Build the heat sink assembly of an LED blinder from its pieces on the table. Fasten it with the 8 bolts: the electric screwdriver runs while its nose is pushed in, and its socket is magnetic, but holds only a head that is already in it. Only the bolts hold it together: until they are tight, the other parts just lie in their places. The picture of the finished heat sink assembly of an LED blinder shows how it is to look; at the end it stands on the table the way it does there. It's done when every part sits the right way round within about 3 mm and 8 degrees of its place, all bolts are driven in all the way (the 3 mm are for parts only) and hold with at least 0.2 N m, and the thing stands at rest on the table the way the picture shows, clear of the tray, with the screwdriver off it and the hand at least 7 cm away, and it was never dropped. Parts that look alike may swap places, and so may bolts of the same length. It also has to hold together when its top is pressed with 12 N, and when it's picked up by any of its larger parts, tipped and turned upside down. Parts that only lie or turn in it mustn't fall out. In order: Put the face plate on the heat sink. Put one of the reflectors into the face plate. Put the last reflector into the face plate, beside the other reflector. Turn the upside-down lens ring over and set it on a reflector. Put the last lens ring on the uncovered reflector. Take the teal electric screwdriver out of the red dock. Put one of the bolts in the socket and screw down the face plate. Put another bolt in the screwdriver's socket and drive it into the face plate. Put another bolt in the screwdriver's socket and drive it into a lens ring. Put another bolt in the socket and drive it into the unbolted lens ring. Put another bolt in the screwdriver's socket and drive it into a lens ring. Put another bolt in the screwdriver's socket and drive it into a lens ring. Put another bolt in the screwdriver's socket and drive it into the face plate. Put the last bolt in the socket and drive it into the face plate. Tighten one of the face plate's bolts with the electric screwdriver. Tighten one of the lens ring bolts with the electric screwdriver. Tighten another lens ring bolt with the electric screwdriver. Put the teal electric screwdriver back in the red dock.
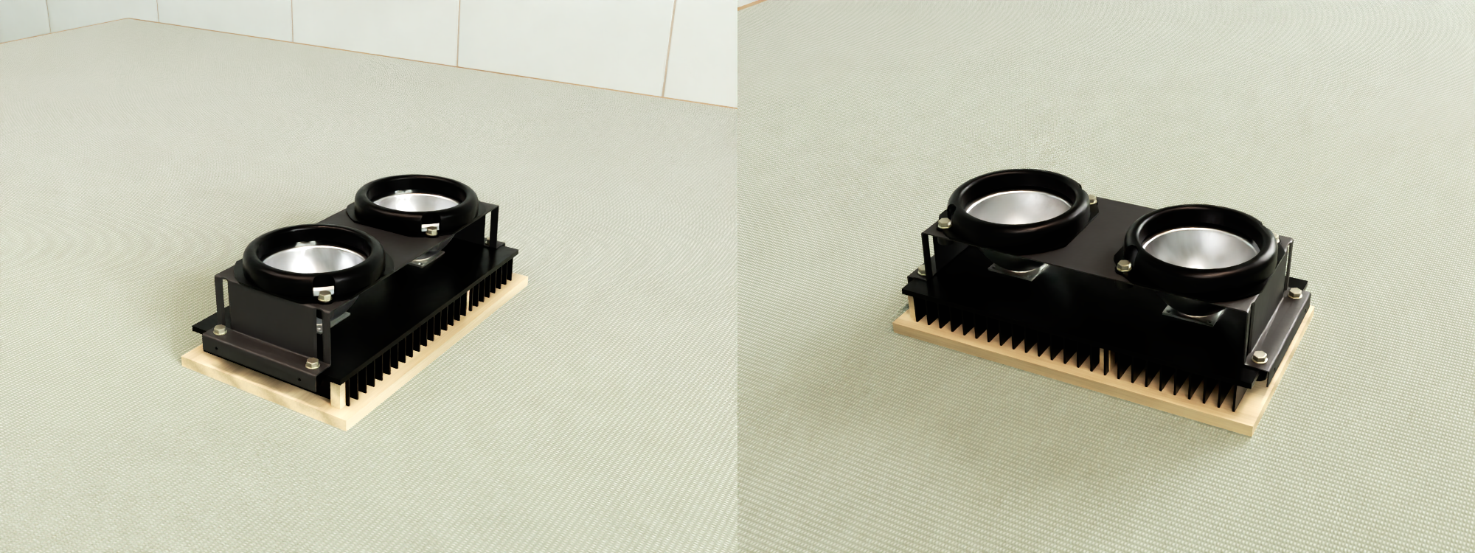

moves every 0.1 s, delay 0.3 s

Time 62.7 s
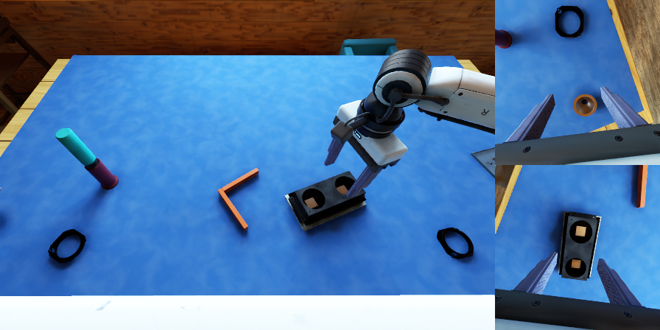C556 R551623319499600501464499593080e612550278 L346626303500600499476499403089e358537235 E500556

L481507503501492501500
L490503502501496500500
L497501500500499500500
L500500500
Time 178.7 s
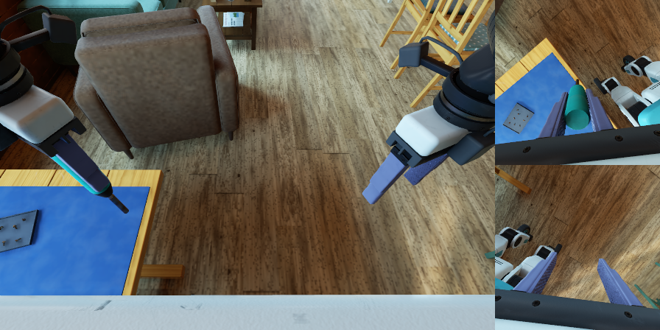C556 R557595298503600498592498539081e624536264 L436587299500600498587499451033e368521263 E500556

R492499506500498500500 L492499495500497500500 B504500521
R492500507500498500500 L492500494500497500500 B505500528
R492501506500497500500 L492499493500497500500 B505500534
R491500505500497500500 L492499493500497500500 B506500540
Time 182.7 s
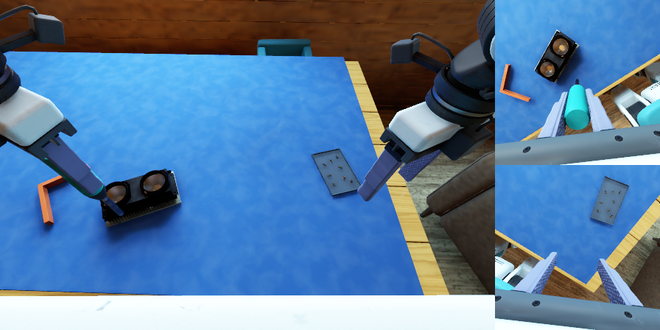C556 R555595299502600498592499540081e622536267 L435586298500600499589499454033e367522261 E500556

R500502500 L500501500
hold
L500499500
hold
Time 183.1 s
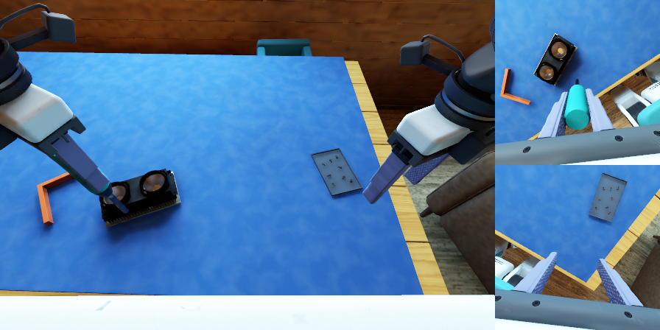C556 R557595298502600498592499539081e624536265 L436587299500600498588499452033e368521263 E500556

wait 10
R500500500500500500495
R499502504500504500500 L505498502500496500500
R498507509500511500500 L511498505500490500500
R496517517500520500500 L522500511500480500500
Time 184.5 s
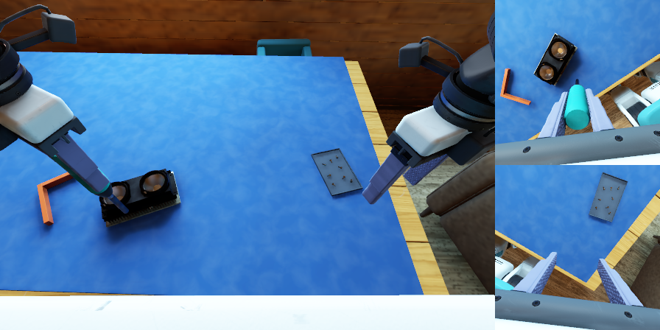C556 R557595298502600498592499539081e624537265 L436587299500600498588499452033e368521263 E500556

R493526526501530500500 L533503516500470500500
R492533532502537499495 L541504519500463500500
R491536535502541499500 L545504521500459500500e538486538
R490537537502542500495 L547503522501457500500
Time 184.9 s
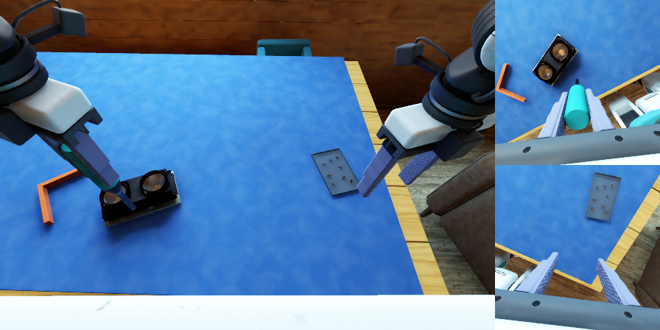C556 R556600304502600497599498517076e621540270 L443587303500600498596500473033e375518273 E500556

R490537537502543500500 L548502522501456500500
R490538537502543500495 L548503521501456499500
R490537536502543500500 L548503521501456499500
R492535533502540500495e478515515 L544504520501459500500e545494519
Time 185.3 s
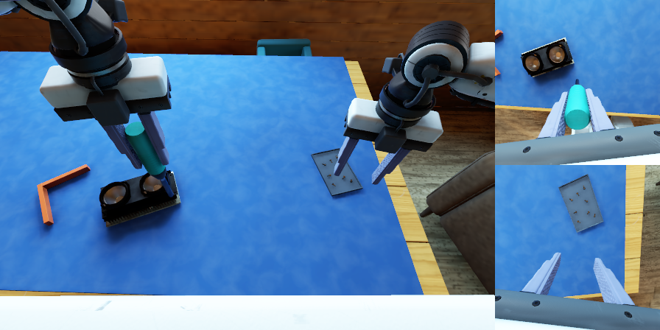C556 R552614319502600497593497464066e615545276 L460589312499600498596501526033e389514285 E500556

R493532531502537500500 L540504518501463500500
R494523524502528500495 L529502513501472499500
R495514515502518500500 L518501508500482499500
R497506508502510500495 L509500504500491499500
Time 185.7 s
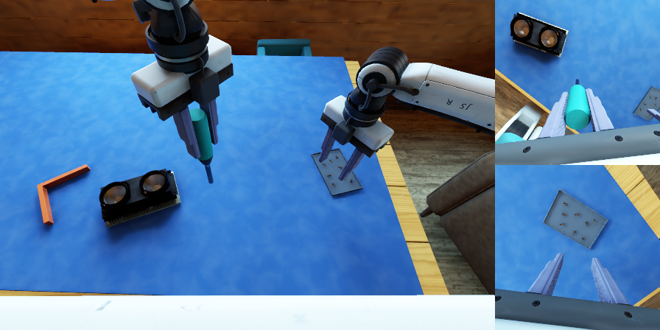C556 R549630335501600497553497415056e605553284 L479591322500600499560501580033e409511296 E500556

R499502503
R501500501500500500495 L500499500501499500500
hold
R500500500500500500495 L499499500500500500500
